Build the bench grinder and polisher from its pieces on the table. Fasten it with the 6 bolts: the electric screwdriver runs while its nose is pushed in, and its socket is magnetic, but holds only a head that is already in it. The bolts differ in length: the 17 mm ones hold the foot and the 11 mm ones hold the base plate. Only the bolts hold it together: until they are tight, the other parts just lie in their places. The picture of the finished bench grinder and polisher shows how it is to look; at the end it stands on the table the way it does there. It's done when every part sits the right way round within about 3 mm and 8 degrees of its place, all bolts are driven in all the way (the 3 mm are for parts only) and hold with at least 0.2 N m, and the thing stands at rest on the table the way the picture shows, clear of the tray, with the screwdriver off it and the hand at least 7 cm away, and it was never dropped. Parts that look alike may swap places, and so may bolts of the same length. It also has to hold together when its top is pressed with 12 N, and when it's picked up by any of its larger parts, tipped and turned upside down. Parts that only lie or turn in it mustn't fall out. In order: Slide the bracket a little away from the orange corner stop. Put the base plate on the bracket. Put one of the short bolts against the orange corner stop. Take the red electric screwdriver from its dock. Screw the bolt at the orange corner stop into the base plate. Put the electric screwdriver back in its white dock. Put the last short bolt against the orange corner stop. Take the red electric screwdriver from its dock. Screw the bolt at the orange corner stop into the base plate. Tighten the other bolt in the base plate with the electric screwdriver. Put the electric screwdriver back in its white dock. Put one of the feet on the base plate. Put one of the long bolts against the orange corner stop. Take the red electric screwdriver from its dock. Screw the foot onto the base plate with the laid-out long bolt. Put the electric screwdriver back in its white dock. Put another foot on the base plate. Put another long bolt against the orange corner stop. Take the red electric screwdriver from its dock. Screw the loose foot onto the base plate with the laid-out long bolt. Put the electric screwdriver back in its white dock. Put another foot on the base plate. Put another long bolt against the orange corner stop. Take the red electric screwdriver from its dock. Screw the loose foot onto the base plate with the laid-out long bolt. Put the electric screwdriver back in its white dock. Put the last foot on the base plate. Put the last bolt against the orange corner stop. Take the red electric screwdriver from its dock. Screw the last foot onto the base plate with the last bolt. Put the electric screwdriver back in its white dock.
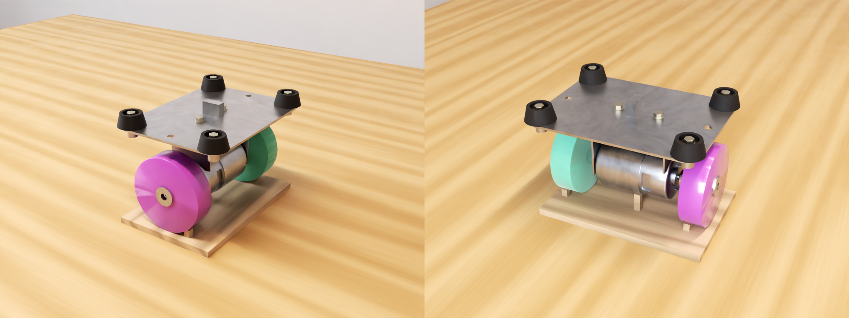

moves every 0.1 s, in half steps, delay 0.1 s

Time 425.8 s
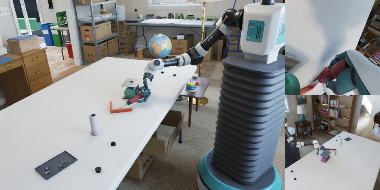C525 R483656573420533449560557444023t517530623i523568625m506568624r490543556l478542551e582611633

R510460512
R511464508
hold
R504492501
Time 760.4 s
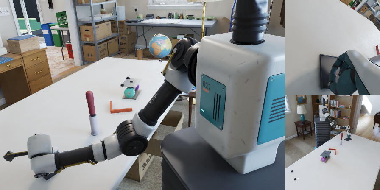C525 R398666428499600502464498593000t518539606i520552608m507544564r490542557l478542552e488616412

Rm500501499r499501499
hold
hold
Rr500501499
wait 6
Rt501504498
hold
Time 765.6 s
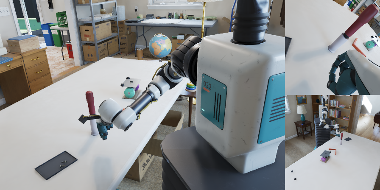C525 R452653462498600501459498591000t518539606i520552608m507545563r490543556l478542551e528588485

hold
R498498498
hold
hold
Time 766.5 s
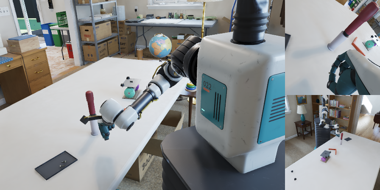C525 R453653463499600502459498591000t518539606i520552608m507545563r490543556l478542551e529587488

B481487500
B477484500
B474483500
Rt500503499 B471481500
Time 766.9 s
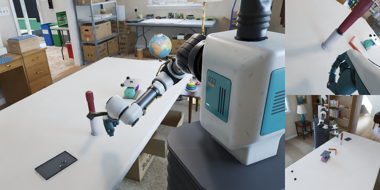C525 R459653473499600502459498591000t518539606i520552608m507545563r490543556l478542551e535587497

B468478500
B466476500
B464475500
B462474501
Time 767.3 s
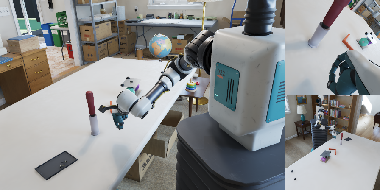C525 R469653487499600502459498591000t518539606i520552608m507545563r490543556l478542551e545587512

B461474501
B460473500
B460473500
B461473500
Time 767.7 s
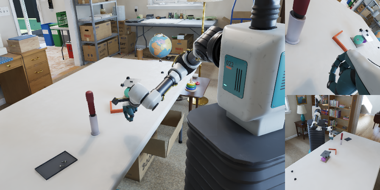C525 R480653504499600502459498591000t518539606i520552608m507545563r490543556l478542551e556587529

B461474500
B462475500
B464476500
B466477500
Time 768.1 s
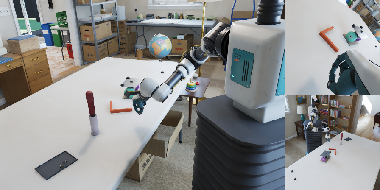C525 R491653521499600501459498591000t518539606i520552608m507545563r490543556l478542551e567587546

B469478500
B472481500
B475483500
B478485500
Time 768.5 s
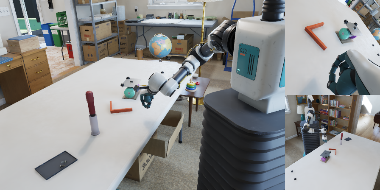C525 R500653534499600501459498591000t518539606i520552608m507545563r490543556l478542551e576588558

B482488500
B487491500
Rt501503499 B491493500
B495496500
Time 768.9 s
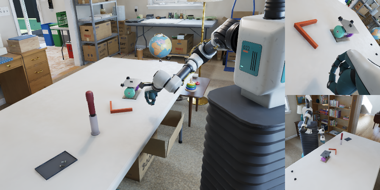C525 R505653541499600501459498591000t518539606i520552608m507545563r490543556l478542551e580588565

hold
hold
hold
hold
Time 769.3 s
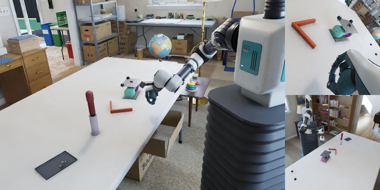C525 R505653542499600502459498591000t518539606i520552608m507545563r490543556l478542551e580587565

hold
hold
hold
hold
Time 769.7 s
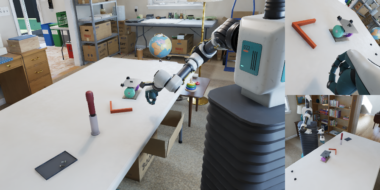C525 R505653542499600502459498591000t518539606i520552608m507545563r490543556l478542551e580587565

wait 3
R498498498
R491500502
R482502511
R469506522502500500500
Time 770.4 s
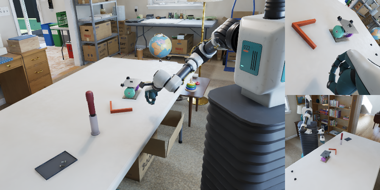C525 R504653543499600502459498591000t518539606i520552608m507545563r490543556l478542551e579587565

R454510534
R440516543
R432516552
R437514548
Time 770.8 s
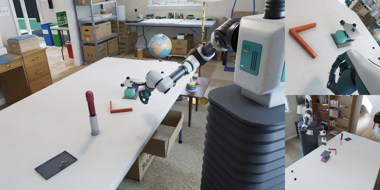C525 R492657552499600502459498591000t518539606i520552608m507545563r490543556l478542551e576592561

R446510544
R463506531500500500500
R478502520
R490500510
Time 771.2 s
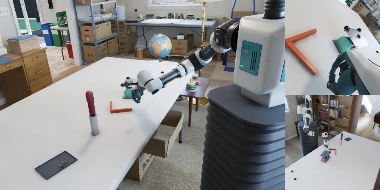C525 R483659560500600502459498591000t518539606i520552608m507545563r490543556l478542551e572597558

R497498504
hold
R500496498
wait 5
R500498498
R498504500
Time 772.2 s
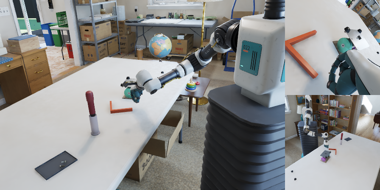C525 R483659560499600502459498591000t518539606i520552608m507545563r490543556l478542551e572597557

R494512499
R492526498
R492534498
R495534497
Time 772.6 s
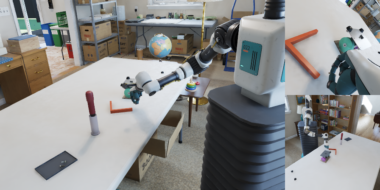C525 R482663560499600502459498591000t518539606i520552608m507545563r490543556l478542551e572604552

R497528495
R498520498
R500512498
hold
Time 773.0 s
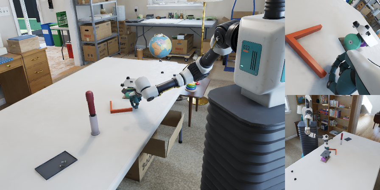C525 R481669560499600502459498591000t518539606i520552608m507545563r490543556l478542551e572608547

hold
hold
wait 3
R500498498
R500502498
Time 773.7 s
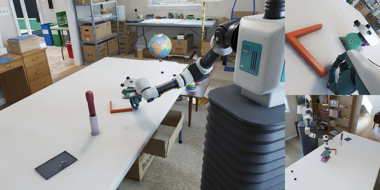C525 R481670560499600502459498591000t518539606i520552608m507545563r490543556l478542551e572608547

R500504498
R500504498
R500504498
R500504498
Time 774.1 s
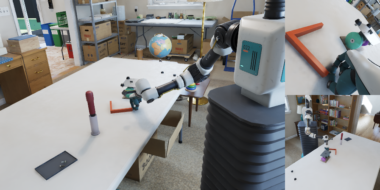C525 R481671560499600502459498591000t518539606i520552608m507545563r490543556l478542551e572609546

R500496498
hold
hold
hold
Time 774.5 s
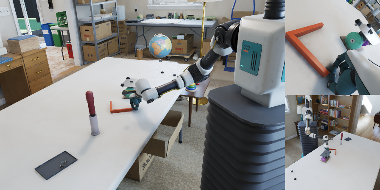C525 R481671560499600502459498591000t518539606i520552608m507545563r490543556l478542551e572609546

hold
hold
hold
Rt500502499i500496497
Rt500501500i500499499
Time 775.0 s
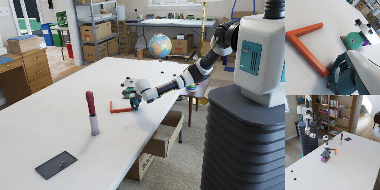C525 R481671560499600502459498591000t518539606i520552608m507545563r490543556l478542551e572609546

Rt500499500i500501500
Rt500496500i500504500
Ri500503500
Rt500499500i500504500m500499502r500499502l500499501
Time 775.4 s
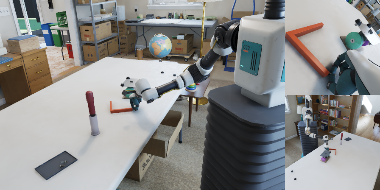C525 R481671560499600502459498591000t518536606i520555608m507545563r490543556l478542551e572609546

Rt500498500i499506500m500499506r500498504l501498503
Rr500497505l501497504
Rt499498500m500500506r500499506l500499505
Ri499501500m500500505
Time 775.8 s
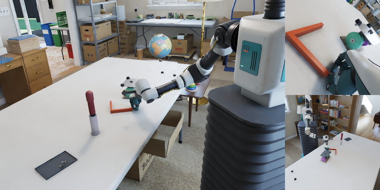C525 R481671560499600502459498591003t518534606i519561608m507544570r490540562l479539556e572609546

Rm500500504r500501503l500500503
Rm500500503r500500502
hold
Rr500499501l501500501
hold
Rr500500501l500500501
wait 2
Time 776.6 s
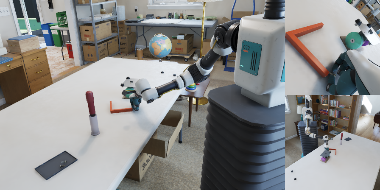C525 R481671560499600502459498591004t517533606i518561608m507544574r490540566l479539560e572609546

hold
R500494500
R502490500
R502480500
R504470501
R507458504500502502500
